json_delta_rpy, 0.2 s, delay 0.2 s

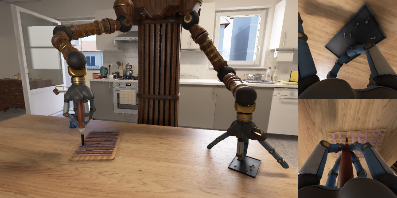R 691 -232 142, 0 2 -100, -83 56 1, 22, tips 0 -25 177, 20 -1 178, 2 17 178, -20 3 177. L 610 500 3, 3 6 -100, 90 -44 0, 5, tips 0 12 162, 146 0 157, 0 -12 162, -147 0 156. Base. Camera 1362 241 408, -96 -21 -20, -22 98 1

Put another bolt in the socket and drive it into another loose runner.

{"right": {"position": {"x": -0.1, "y": -0.3, "z": -0.6}, "grip": 0.03}, "left": {"grip": 0.00, "thumb": {"thumb_x": 0.0, "thumb_y": -2.3, "thumb_z": -0.4}, "middle": {"middle_x": 0.0, "middle_y": 2.7, "middle_z": -0.4}}}
